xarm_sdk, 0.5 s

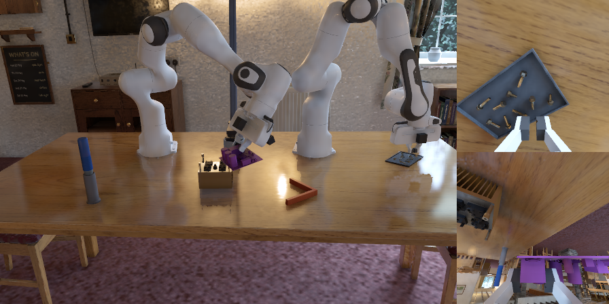R 513 71 187, 26 -50 -82, 86 51 -4, 25. L 136 752 41, 0 0 -100, -27 96 0, 8. Camera 1678 177 585, -93 -12 -34, -11 99 -4
right.set_servo_cartesian([513.2, 70.6, 187.4, -177.2, 34.3, 122.0])
right.set_gripper_position(264)
left.set_servo_cartesian([135.8, 752.1, 40.8, -180.0, -0.2, -164.6])
left.set_gripper_position(84)

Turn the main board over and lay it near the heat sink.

right.set_servo_cartesian([513.4, 98.9, 75.6, -179.6, 41.9, 120.5])
right.set_gripper_position(0)
left.set_servo_cartesian([135.8, 752.2, 41.0, -179.9, -0.2, -164.6])
left.set_gripper_position(95)
